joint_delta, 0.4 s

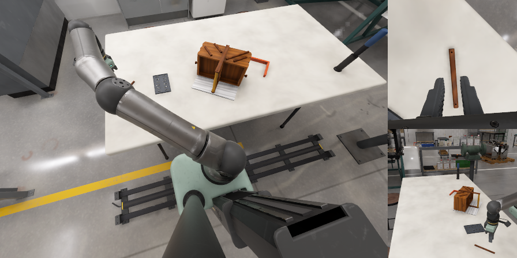R joints -56 65 -60 50 54 87 58, 597 398 106, -4 4 -100, 70 72 0, 21. Torso joints 397. Base. Camera -11 134 624, 39 -11 -91, -28 -96 0

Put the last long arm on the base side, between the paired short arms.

R537537547508526466474500 B500500500
